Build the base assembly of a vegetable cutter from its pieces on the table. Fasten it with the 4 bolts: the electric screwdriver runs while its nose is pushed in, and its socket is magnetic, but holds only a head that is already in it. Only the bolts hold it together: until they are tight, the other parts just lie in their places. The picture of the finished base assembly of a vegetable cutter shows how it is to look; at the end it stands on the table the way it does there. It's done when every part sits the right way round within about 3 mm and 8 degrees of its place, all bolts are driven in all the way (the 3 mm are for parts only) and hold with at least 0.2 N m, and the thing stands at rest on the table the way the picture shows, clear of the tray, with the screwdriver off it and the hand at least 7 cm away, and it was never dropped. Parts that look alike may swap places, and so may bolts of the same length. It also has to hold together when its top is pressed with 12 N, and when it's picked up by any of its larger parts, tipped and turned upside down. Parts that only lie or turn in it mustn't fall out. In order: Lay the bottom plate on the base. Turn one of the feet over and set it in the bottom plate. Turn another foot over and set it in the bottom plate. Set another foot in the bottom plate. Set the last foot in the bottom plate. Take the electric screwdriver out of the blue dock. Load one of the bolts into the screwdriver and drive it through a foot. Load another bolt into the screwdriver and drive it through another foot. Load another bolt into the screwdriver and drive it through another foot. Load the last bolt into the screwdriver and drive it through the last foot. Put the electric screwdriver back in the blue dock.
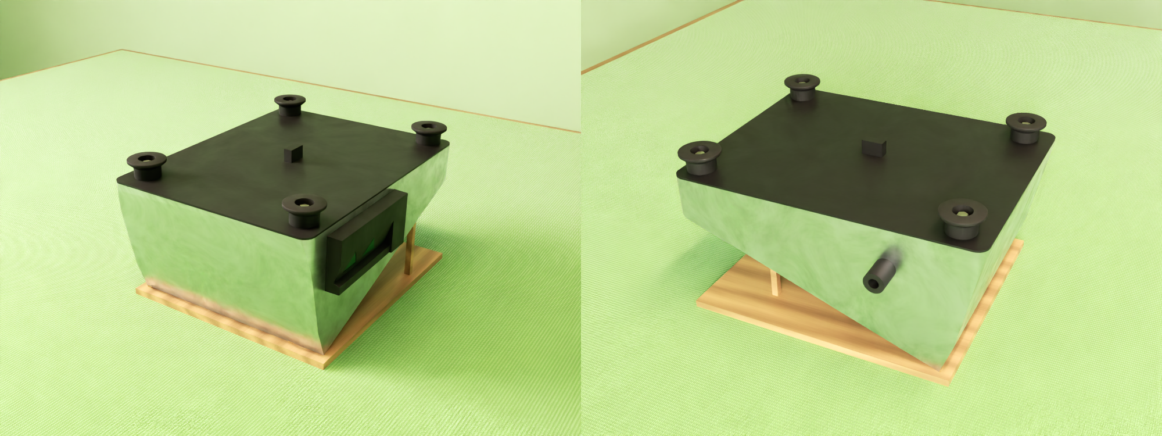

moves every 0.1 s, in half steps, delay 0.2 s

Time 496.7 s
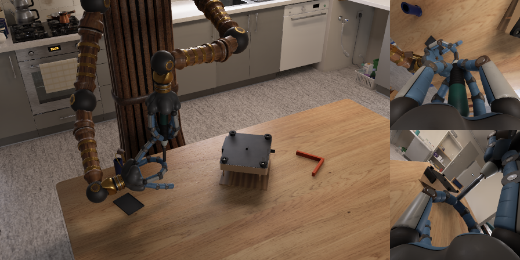C531 R463722564590485542542500409000t500494662i630500670m499509662r373500672e375680622 L463689565493600497567507574022t500521677i514492676m488479677r474512676e538627645

L493500511495468497500t503479487
Rt500510492i495500503m503481482 L494500509495468497500t503479487m508536474
Rm503480482r501500501 L496500507496478499500t503479487
Ri495500503m502480481 L498500506498492499500t503479487
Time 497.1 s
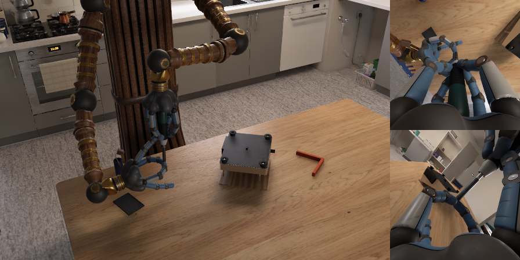C531 R463722564590485542542501409000t500494662i628500670m499509662r376500673e376679622 L462690566496600494549507587022t500521677i514492676m488479677r474512677e538629645

Rt499511491i494500504m502479481r502500501 Lt503479487m509537474
Ri493500504m502478480r503500501 Lt503479487
Rt499512490m502478479r503500502 Lt503479487m509536475
Ri492500504m502477478r502500501 Lt503479487i471506478
Rt499510492i491500505m502481482r504500502 Lt504479487
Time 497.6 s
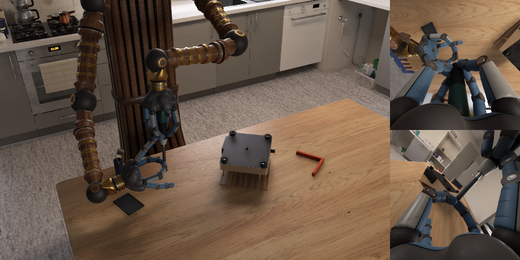C531 R463722564590485542542501409000t500494663i628500671m499509662r378500674e376679622 L461690567498600491537509592022t500521677i513492676m487479677r474512676e538630645

Rt499507495m502485487r504500502 Lt504479487
Rt500505496m503488489r504500502 Lt504479487
Rt500503498m503490492 Lt504479487
Rt500502499m503492493 Lt504479487
